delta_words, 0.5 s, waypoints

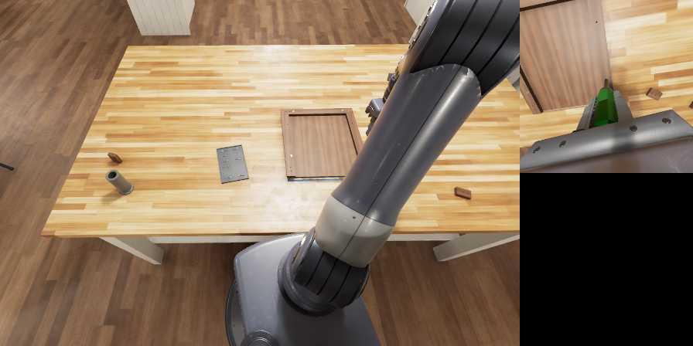R 359 574 494, 0 100 0, 99 0 16, 30. Base. Camera 1481, 0 86 52, 100 0 0

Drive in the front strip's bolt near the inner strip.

R up 7 away 1 tipaway 0 close 30
